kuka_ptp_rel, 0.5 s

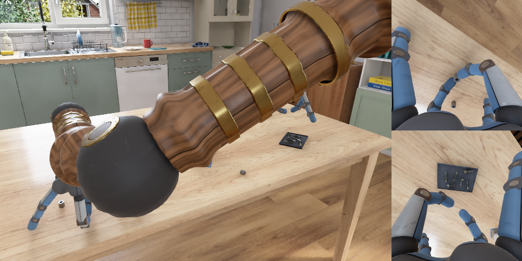R joints 64 96 -121 114 83 -59 -18, 570 -389 129, 0 0 -100, 38 92 0, 24, tips 0 -22 163, 144 0 159, 0 22 163, -144 0 160. L joints 68 60 -94 83 60 -83 -12, 662 496 14, 0 0 -100, -87 50 0, 12, tips 0 15 163, 132 0 168, 0 -16 163, -132 0 168. Torso joints 383. Base. Camera 19 726 524, 66 -65 -38, -70 -71 0

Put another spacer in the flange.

R: PTP_REL {A1 -0.03, A2 -0.06, A3 -0.05, A4 -0.05, A5 -0.06, A6 0.02, A7 0.01}
R: GRIP(23.4)
L: PTP_REL {A1 -0.46, A2 4.21, A3 4.07, A4 8.98, A5 3.86, A6 -7.84, A7 7.73}
L: GRIP(0.0)
